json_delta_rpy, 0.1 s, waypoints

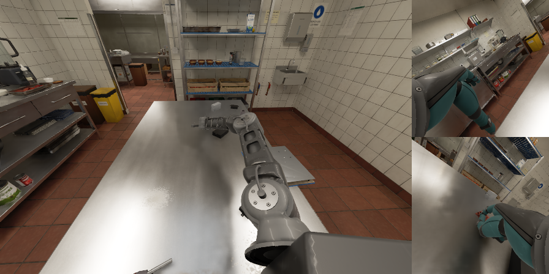R 239 -984 751, -4 -30 -95, -10 -95 30, 0, tips 33 78 94, 29 110 120, 5 40 64, -10 37 59. L 569 240 924, 47 -17 -87, -80 32 -50, 96, tips 15 12 123, 22 -106 124, 4 -106 125, -12 -107 122. Base. Head -85 37. Camera 168 -87 1350, 7 -80 -60, -100 -9 0

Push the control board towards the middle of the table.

{"right": {"position": {"x": 8.2, "y": 12.4, "z": -0.8}, "rotation": {"roll": -0.7, "pitch": -0.3, "yaw": 0.3}, "thumb": {"thumb_x": 0.0, "thumb_y": 0.0, "thumb_z": -0.1}, "index": {"index_x": 0.1, "index_y": -2.3, "index_z": 1.0}, "middle": {"middle_x": 0.0, "middle_y": 0.0, "middle_z": -0.1}, "ring": {"ring_x": 0.0, "ring_y": 0.0, "ring_z": -0.1}}, "left": {"position": {"x": 0.4, "y": 0.1, "z": 0.6}, "thumb": {"thumb_x": 0.0, "thumb_y": 0.1, "thumb_z": 0.3}, "index": {"index_x": -0.1, "index_y": 0.5, "index_z": 0.4}, "middle": {"middle_x": 0.0, "middle_y": 0.3, "middle_z": 0.0}, "ring": {"ring_x": -0.5, "ring_y": 1.0, "ring_z": 0.1}}, "head": {"pan": 0.1, "tilt": 0.0}}
